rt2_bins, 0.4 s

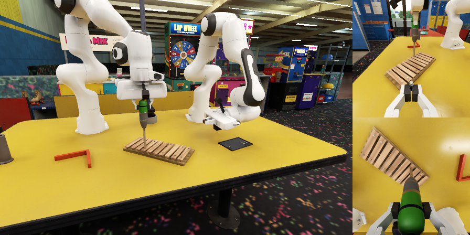R 433 -91 223, -2 0 -100, 0 -100 0, 36. L 454 199 134, -1 -99 -11, -100 1 0, 2. Camera 1155 -174 401, -91 29 -30, 30 95 1

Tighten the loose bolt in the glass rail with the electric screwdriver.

0 128 128 128 128 128 128 255 128 128 128 128 128 128 255
